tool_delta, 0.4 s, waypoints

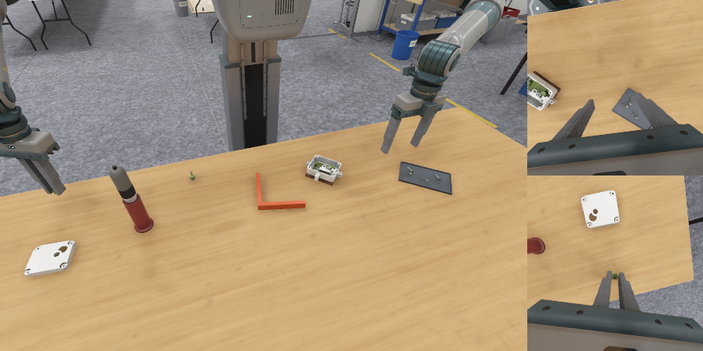R -540 511 490, 0 100 -1, -99 0 11, 16. L 418 500 664, 0 100 0, 95 0 32, 98. Base. Camera 589, 0 69 73, 100 0 0

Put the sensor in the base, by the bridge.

R496485394500498514484 L500500500 B500500500
